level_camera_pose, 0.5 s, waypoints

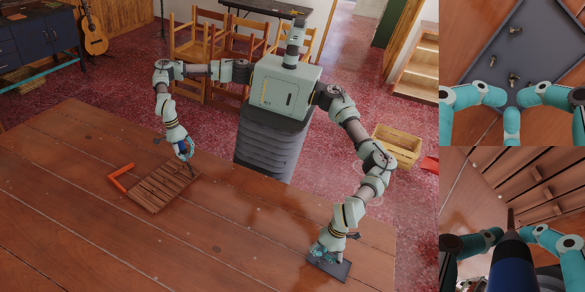R -84 880 973, 36 90 -23, 23 16 96, 21, tips 0 -19 146, 16 8 146, -18 8 146. L 459 965 569, 0 100 0, 58 0 -81, 13, tips 0 15 132, 13 -7 132, -13 -8 133. Base. Camera 997, 5 64 77, 100 -8 0
R479720493536590477523516596021t500500500i500500500m500500500 L615741392500600500558500419013t500500500i500500500m500500500 B500500500

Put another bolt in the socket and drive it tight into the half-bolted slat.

R478717494538589476523516596006t498518491i474488482m530485479 Lm500501500
